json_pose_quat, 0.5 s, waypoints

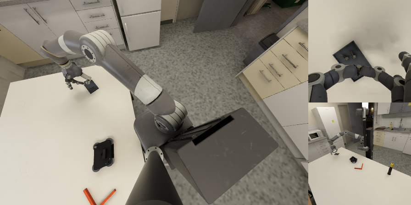R 640 383 70, -11 5 -99, 43 90 0, 7, tips 0 -17 158, 30 95 176, 0 13 160, -30 95 176. Base. Head -30 68. Camera -11 128 757, 32 -19 -93, -50 -87 0
{"arm": {"position": [0.640, 0.383, 0.070], "rotation": [0.059, -0.218, -0.974, -0.014], "gripper": 0.007, "thumb": [0.000, -0.017, 0.158], "index": [0.030, 0.095, 0.176], "middle": [0.000, 0.013, 0.160], "ring": [-0.030, 0.095, 0.176]}, "base": [0.000, 0.000, 0.000], "head": [-0.524, 1.188]}

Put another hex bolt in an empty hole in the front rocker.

{"arm": {"position": [0.525, 0.359, 0.093], "rotation": [0.155, -0.236, -0.959, -0.038], "gripper": 0.000, "thumb": [0.000, -0.013, 0.156], "index": [0.030, 0.094, 0.177], "middle": [0.000, 0.006, 0.157]}, "base": [0.000, 0.000, -0.001]}
